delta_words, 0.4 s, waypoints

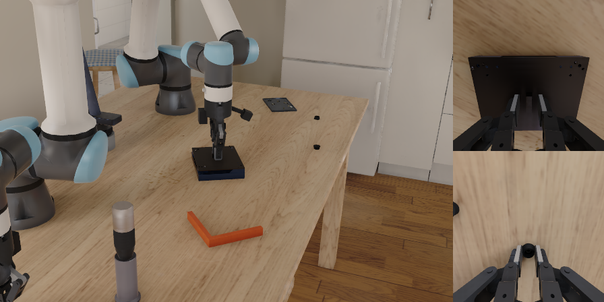R -381 629 768, 0 100 0, -94 0 35, 18. L -11 601 1410, 0 100 -1, 18 -1 -98, 26. Camera 658, 1 39 92, 100 -2 0

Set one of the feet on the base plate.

R right 12 up 28 away 19 tipaway 2 ccw 2 tipright 2 close 18 L right 1 up 30 near 2 tipnear 1 ccw 1 open 40
